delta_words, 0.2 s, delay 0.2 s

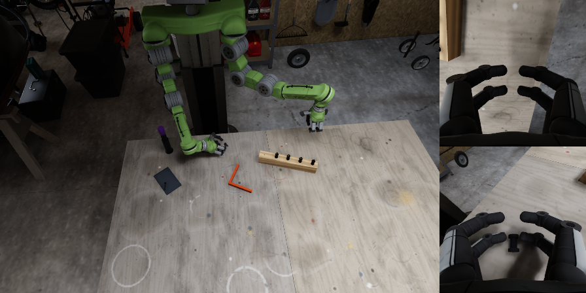R -61 1260 925, 68 58 44, 54 0 -84, 21, tips 18 -19 131, 18 18 131, -18 18 130, -18 -18 131. L 430 1147 932, 0 100 1, -5 -1 100, 16, tips 18 16 131, 18 -16 131, -18 -16 131, -18 16 131. Base. Camera 1286, -5 81 58, 100 7 0

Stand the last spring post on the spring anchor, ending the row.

R left 2 down 4 near 2 tipnear 6 tipleft 9 open 5t500498500i500503500m500503500r500497500 L right 0 close 1t500500500i500500500m500500500r500500500 B500500500
